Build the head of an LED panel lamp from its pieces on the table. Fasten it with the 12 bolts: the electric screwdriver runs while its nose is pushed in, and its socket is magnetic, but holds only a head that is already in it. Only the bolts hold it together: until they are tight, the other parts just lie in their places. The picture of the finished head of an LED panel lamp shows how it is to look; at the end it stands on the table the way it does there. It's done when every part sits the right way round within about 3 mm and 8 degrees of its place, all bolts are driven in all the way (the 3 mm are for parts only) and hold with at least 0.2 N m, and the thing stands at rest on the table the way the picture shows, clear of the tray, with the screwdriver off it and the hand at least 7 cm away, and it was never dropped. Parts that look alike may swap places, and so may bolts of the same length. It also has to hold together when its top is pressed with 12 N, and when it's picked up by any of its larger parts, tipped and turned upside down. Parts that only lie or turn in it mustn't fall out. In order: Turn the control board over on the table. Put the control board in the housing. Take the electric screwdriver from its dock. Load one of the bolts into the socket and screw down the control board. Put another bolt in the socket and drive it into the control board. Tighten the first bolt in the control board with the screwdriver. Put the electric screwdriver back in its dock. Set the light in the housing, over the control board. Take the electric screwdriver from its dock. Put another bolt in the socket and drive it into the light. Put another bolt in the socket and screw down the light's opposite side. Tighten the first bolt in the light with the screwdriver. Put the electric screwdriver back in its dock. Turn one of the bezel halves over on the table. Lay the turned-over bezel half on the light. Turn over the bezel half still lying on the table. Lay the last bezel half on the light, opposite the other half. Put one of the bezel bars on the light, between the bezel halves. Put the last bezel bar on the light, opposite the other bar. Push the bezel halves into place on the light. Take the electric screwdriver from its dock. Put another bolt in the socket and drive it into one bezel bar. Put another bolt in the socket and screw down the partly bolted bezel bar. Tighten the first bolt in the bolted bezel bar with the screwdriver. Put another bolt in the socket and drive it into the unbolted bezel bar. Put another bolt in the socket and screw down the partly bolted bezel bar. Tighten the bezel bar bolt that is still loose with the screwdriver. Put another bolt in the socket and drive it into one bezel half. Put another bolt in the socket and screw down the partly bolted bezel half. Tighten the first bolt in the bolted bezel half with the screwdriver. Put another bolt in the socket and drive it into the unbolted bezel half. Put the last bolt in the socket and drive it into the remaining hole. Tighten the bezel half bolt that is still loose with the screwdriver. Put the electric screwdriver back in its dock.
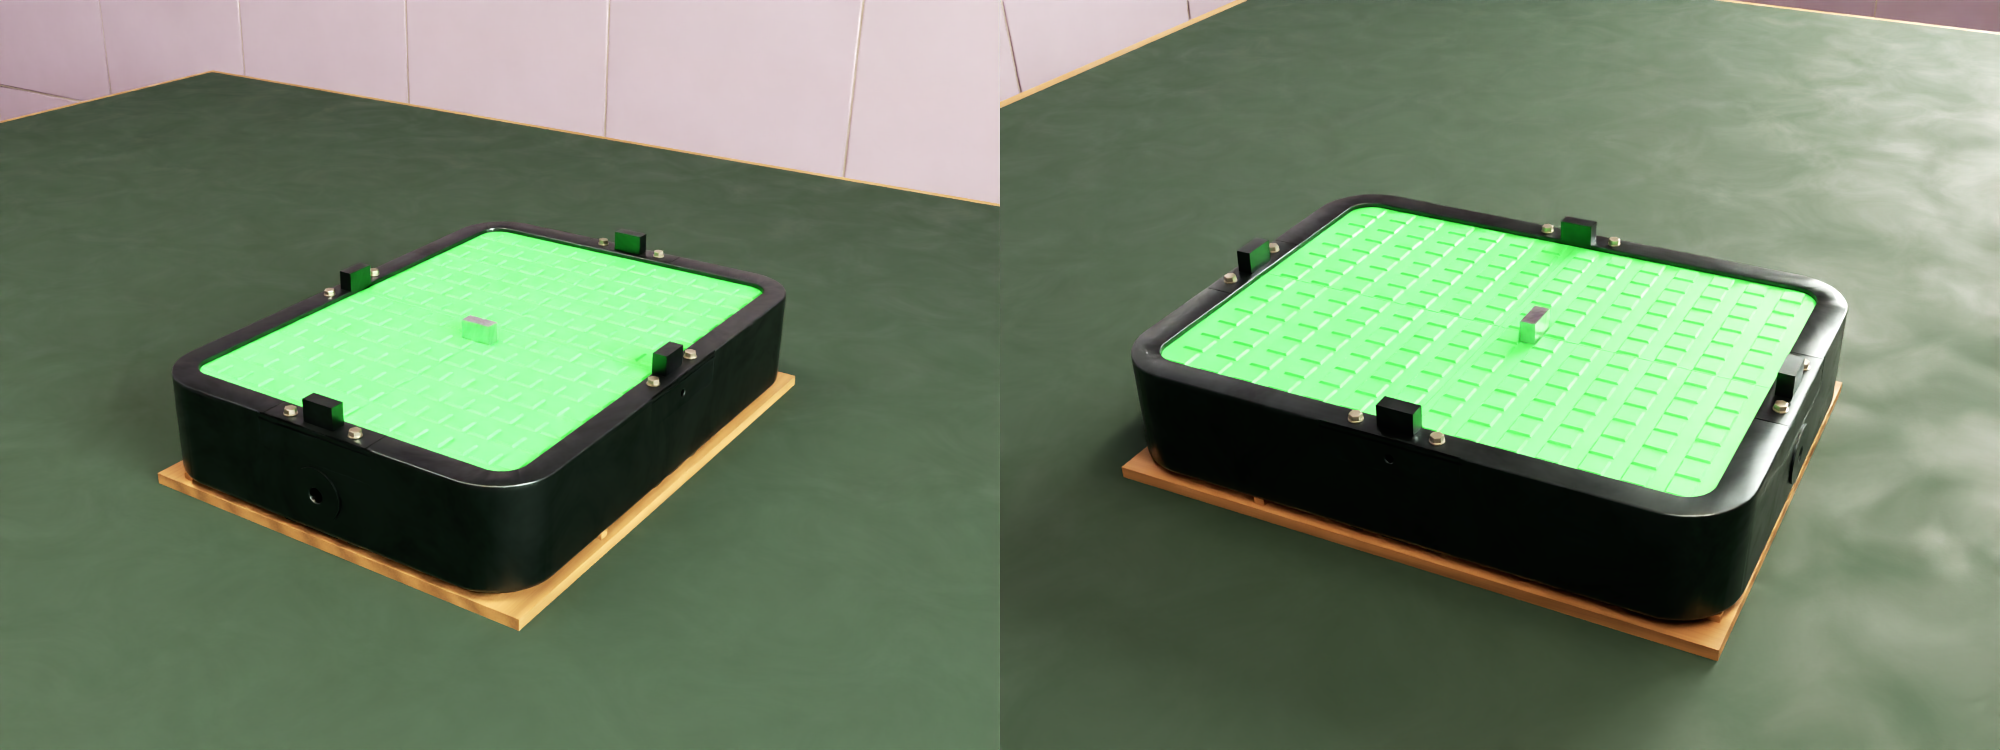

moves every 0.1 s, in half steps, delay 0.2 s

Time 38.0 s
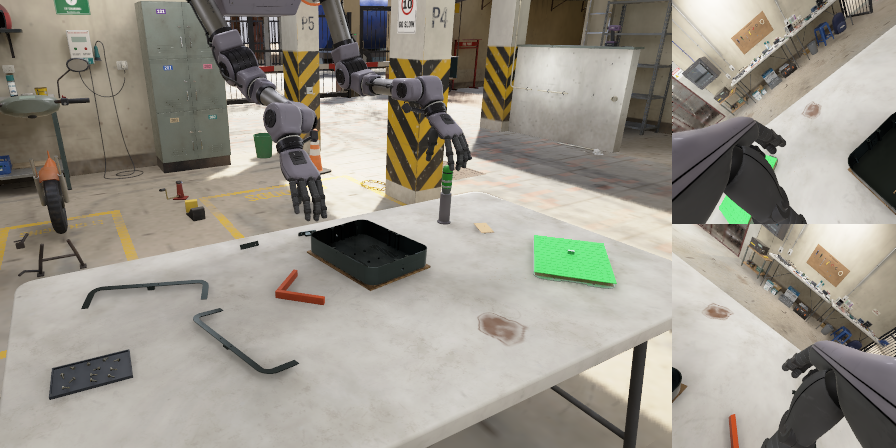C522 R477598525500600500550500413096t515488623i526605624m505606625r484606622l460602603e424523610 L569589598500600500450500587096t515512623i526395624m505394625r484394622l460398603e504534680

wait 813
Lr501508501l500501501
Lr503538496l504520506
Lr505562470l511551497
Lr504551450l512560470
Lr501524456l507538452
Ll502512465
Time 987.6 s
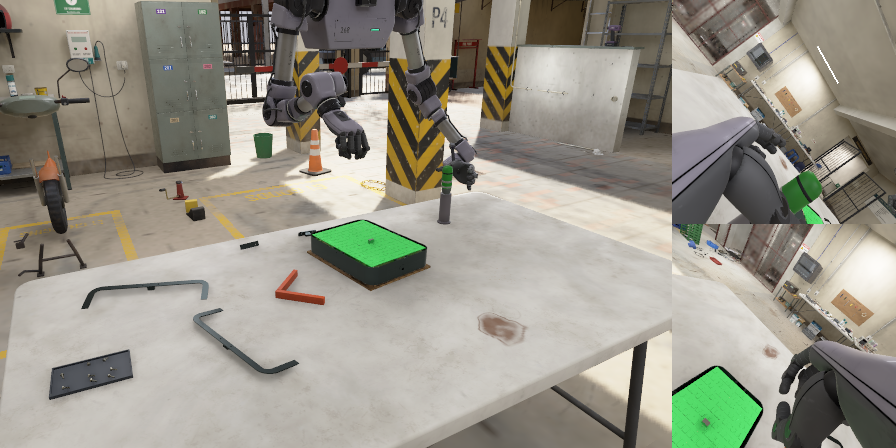C522 R504582573506600494571491430002t515535609i522558610m505544574r489540566l473538560e445562658 L595617670436495424423503564096t515513622i526394624m505394625r484394622l460398603e574555748

Rt500463512i503536509m500547545
Rt501468504i503529501m500558531
Rm500539512
Rt500491498i501506499m500520501
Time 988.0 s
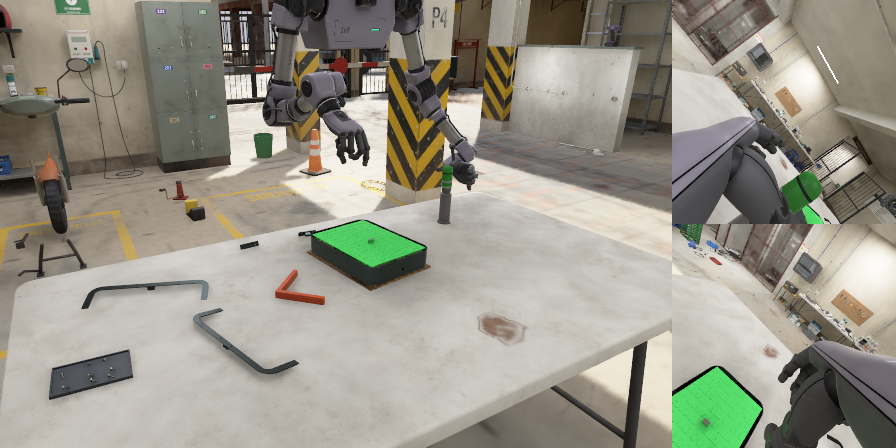C522 R504582573506600494571492430068t515501625i525595626m505574621r489540566l473538560e445562658 L595617670436495424423503564096t515513622i526394624m505394625r484394622l460398603e574555748

hold
hold
hold
hold
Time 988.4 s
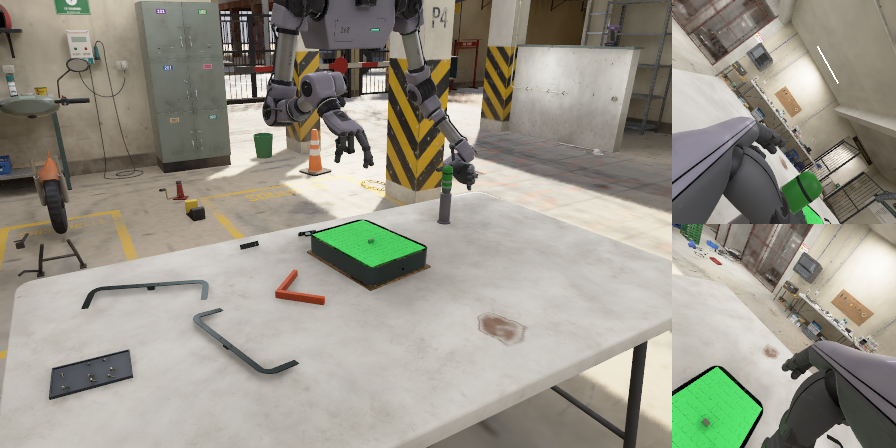C522 R504582573506600494571491430096t515488623i526605624m505606626r489540566l473538560e445562658 L595617670436495424423503564096t515513622i526394624m505394625r484394622l460398603e574555748

hold
Ri500498501 L502500500502502499500
R500502502500498500500t500504501i500496501m500498500r500500499l500500499 L502496500505504497500
R497508503500494500500i500496501r500500497l500500498 L506492499509508496500
R493514504500490502500t500505502i500496501m500497500l500500497 L510488500514512493500
R489520503501486502500t500504501i500496500m500497500r500500497 L516482500519516490500
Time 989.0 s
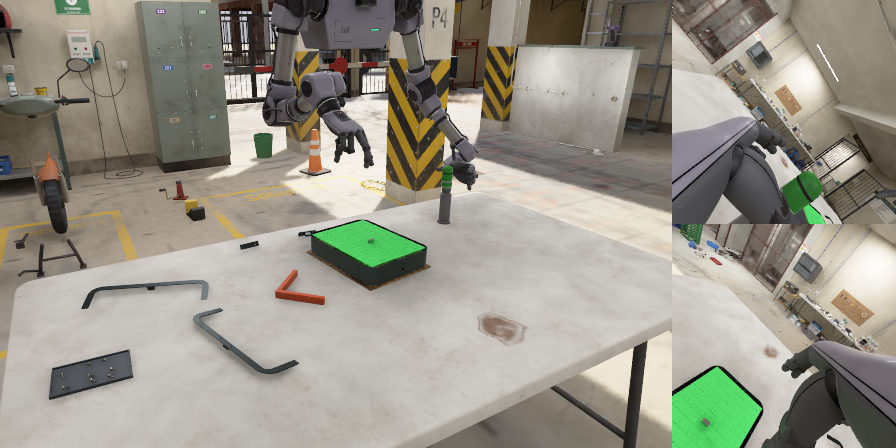C522 R504582573507600494572491431096t515490624i526602625m505605626r489540566l473538559e443562658 L595616670434497425425502566096t515513622i526394624m505394625r484394622l460398603e575554750

R488524505501482502500m500497500r500501498l500501498 L520478501521520489500
R488526505500480502500 L523476499522522485500
R486528505500480502500i500499500 L523474499525524483500
R486530507501480502500t500501500m500499500 L521474499523524483500
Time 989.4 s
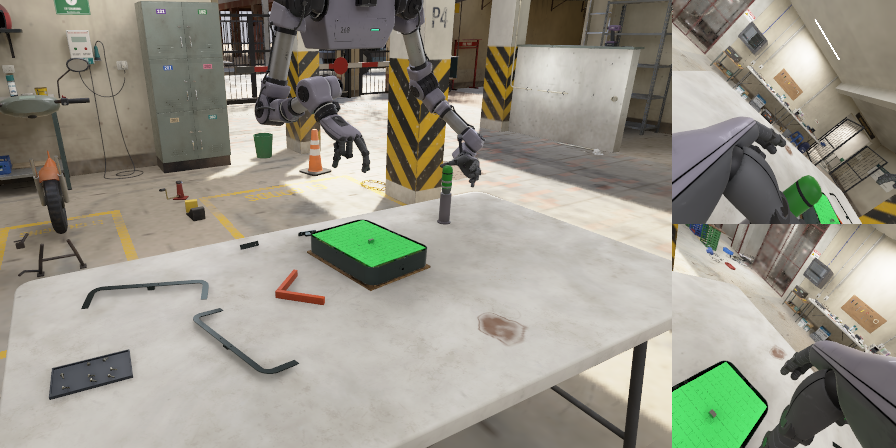C522 R501587574505600495580493440090t515494625i525597626m505601626r489541562l473538556e435560655 L599613670425512435434498575096t515513622i526394624m505394625r484394622l460398603e579549757

R484530506501478502500 L520474495521524482500
R486530507501478502500i500499500m500499500 L520472493519524480500
R486530507501478502500t500501500i500499500m500498500 L520470493520524478500
R486532507500478502500i500498500 L518470492518522478500
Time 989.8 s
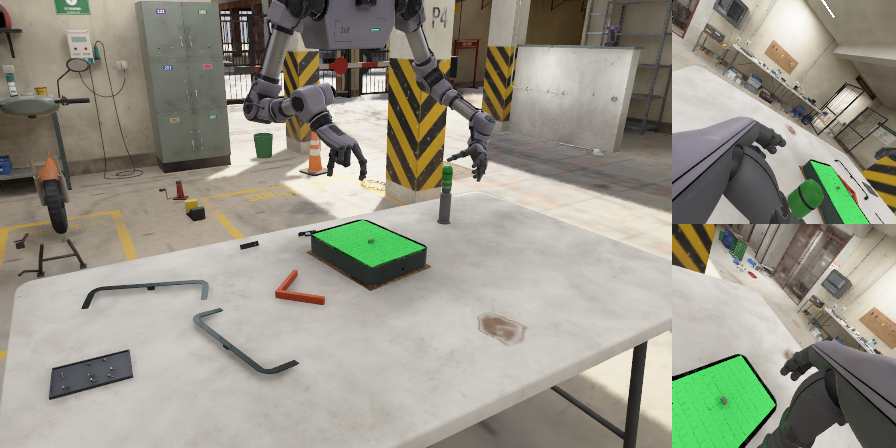C522 R498593576504600496588495453088t515496625i525596626m505600626r489541562l473538556e427557652 L603608670418532453448492585096t515513622i526394624m505394625r484394622l460398603e586544761

R484534506500476502500t500502500 L515470489516522475500
R484534506501476502500m500499500 L513472489515520473500
R486532509501476502500i500499500m500499500 L511470488511518470500
R485534511501476504500t500501500i500499500m500498500 L512468486510516467500
